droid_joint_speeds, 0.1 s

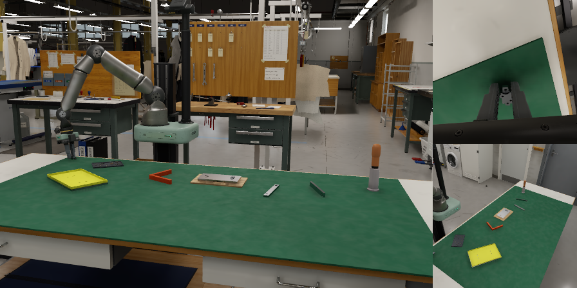R joints 60 48 6 108 9 31 -136, 329 -362 18, 6 18 -98, -95 31 0, 17. Torso joints 534. Base. Camera 2296 905 532, -95 -23 -20, -24 97 1

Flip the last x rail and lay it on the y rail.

[-0.53, -0.11, -0.39, 0.23, -0.19, -0.47, 0.41, 0.87, 0.000, 0.000, 0.000, 0.00]
